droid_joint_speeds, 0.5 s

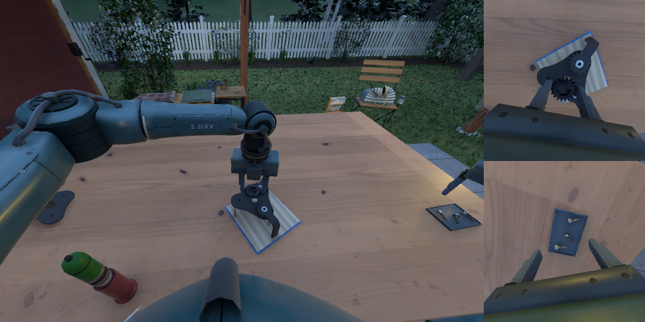R joints 85 84 -95 56 -85 81 -149, 354 -694 76, 0 0 -100, -86 -51 0, 90. L joints 96 3 -98 85 -83 83 -110, 422 -65 123, 0 0 -100, -19 -98 0, 48. Torso joints 319. Base. Head -5 41. Camera 113 -8 495, 75 -6 -66, -8 -100 0

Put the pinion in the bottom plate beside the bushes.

[0.00, 0.00, 0.00, -0.01, 0.01, 0.00, -0.01, 0.18, -0.02, -0.04, -0.02, -0.03, -0.02, -0.01, 0.00, 0.65, 0.000, 0.000, 0.000, 0.000, 0.00, 0.00]
